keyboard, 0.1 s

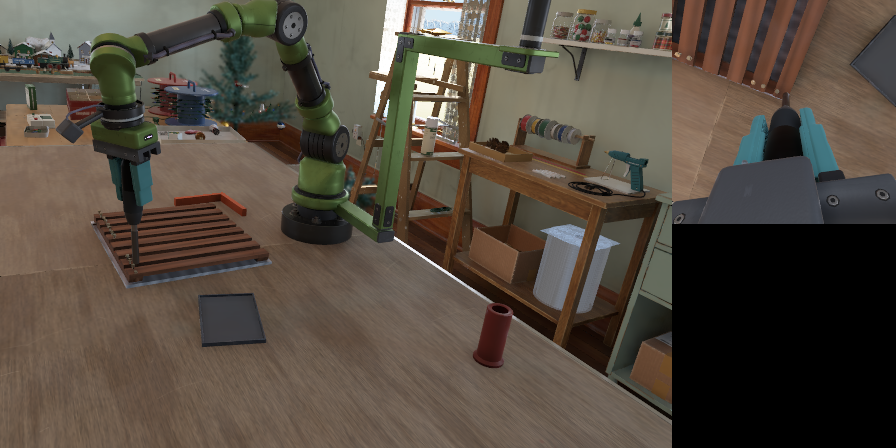R -304 308 856, 7 99 13, 90 -1 -43, 31. Camera 476, 4 36 93, 99 -11 0

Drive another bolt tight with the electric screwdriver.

> x31
